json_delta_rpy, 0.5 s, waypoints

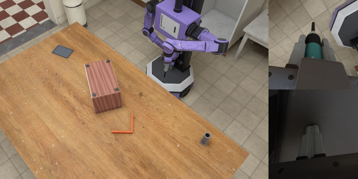R 8 5 269, 1 -3 -100, 88 48 -1, 0. L 429 252 823, 0 0 -100, -68 -73 0, 31. Base. Camera 1374 949 2122, -39 -43 -81, -74 67 0

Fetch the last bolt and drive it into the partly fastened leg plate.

{"right": {"position": {"x": 0.1, "y": -1.3, "z": -3.1}, "rotation": {"roll": -0.1, "pitch": -0.1, "yaw": 0.0}, "grip": 0.05}, "left": {"position": {"x": -0.2, "y": -0.2, "z": 0.8}, "grip": 0.00}}
